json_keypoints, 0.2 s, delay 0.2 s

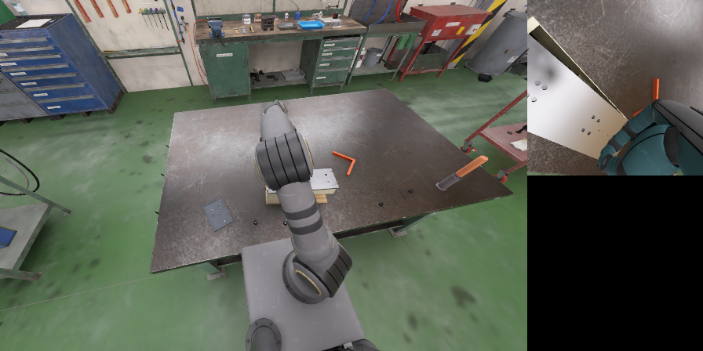R 426 -76 1029, -73 -20 -66, 64 -55 -54, 0, tips 13 34 103, 15 43 104, 5 38 53. Base. Camera 12 145 1552, 58 -12 -81, -20 -98 0
{"arm": {"points": [512.8, -52.0, 1108.1, 419.4, -70.9, 1034.5, 432.2, -81.9, 1023.8], "thumb": [13.3, 34.3, 102.7], "index": [15.2, 42.6, 103.7], "middle": [5.4, 37.7, 53.1]}, "base": [0.0, 0.0, 0.000]}

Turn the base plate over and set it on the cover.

{"arm": {"points": [503.3, 0.3, 1094.2, 407.4, -41.8, 1034.7, 420.8, -48.2, 1021.0], "thumb": [13.8, 39.8, 100.6], "index": [15.8, 37.3, 101.5], "middle": [5.4, 37.7, 53.0]}, "base": [0.0, 0.2, 0.000]}
